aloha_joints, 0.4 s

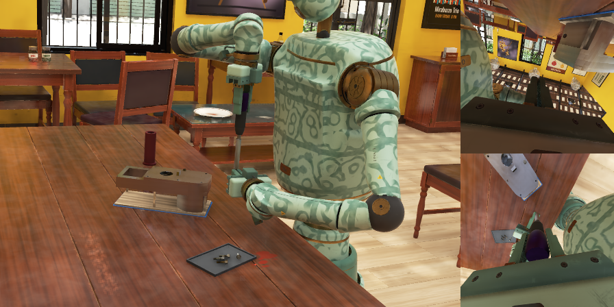R joints 105 11 -74 119 149 -127 32, 313 0 1076, 0 0 -100, -83 -55 0, 35. L joints 19 40 -48 112 141 -52 -81, 314 9 892, -9 -100 0, 100 -9 0, 4. Torso joints 298. Base. Camera 1017 1432 1423, -41 -87 -29, -91 41 8
[0.330, 0.703, -0.845, 1.951, 2.457, -0.915, -1.412, 0.03, 1.833, 0.190, -1.290, 2.079, 2.604, -2.220, 0.562, 0.31, 0.298, 0.000, 0.000, 0.000]

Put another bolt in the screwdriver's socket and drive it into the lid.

[0.329, 0.702, -0.846, 1.950, 2.456, -0.914, -1.413, 0.16, 1.836, 0.190, -1.288, 2.079, 2.605, -2.220, 0.563, 0.22, 0.298, 0.000, 0.000, 0.000]
